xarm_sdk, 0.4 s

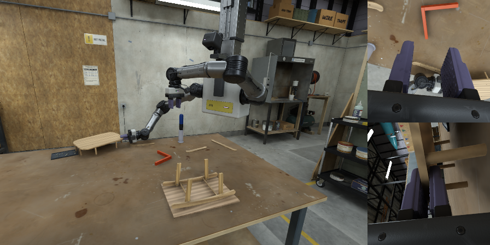R 528 -552 67, 92 -39 -4, -3 1 -100, 7. L 447 -77 361, -1 0 -100, 96 -26 -1, 36. Base. Camera 1137 613 519, -72 -64 -25, -67 74 3
right.set_servo_cartesian([528.2, -552.1, 66.9, -92.1, -0.1, -112.8])
right.set_gripper_position(65)
left.set_servo_cartesian([446.6, -76.8, 360.6, -179.6, 0.0, 74.8])
left.set_gripper_position(322)
base.move(0.0, 0.0, 0.0)

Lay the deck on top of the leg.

right.set_servo_cartesian([494.9, -537.6, 66.7, -92.7, -0.3, -111.5])
right.set_gripper_position(0)
left.set_servo_cartesian([445.1, -76.7, 360.0, -179.5, 0.0, 74.8])
